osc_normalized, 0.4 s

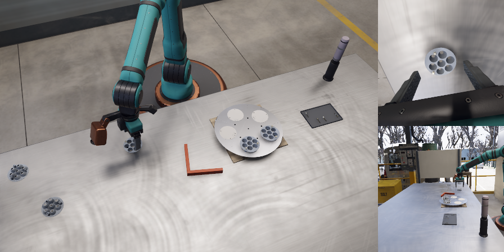R 650 -141 59, 5 -7 -100, 84 54 0, 88. Base. Camera 1384 87 1046, -63 -1 -78, -2 100 0

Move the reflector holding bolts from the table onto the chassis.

[0.000, -0.012, -0.003, 0.062, 0.049, 0.070, -0.60, 0.000, 0.000, 0.000]
